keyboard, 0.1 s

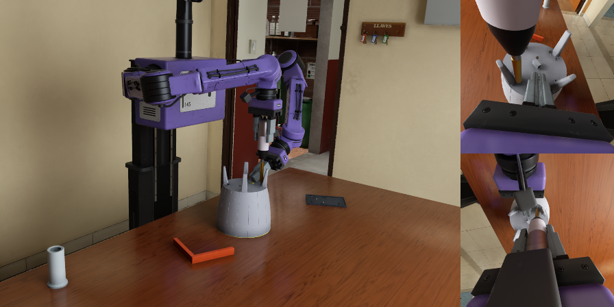R 117 320 1420, 0 100 0, 80 -1 -60, 35. L 98 459 1446, -61 57 -55, -67 0 74, 2. Base. Camera 619, 1 26 97, 100 -4 0

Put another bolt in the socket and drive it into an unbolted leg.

R> r1 x10 L> z4
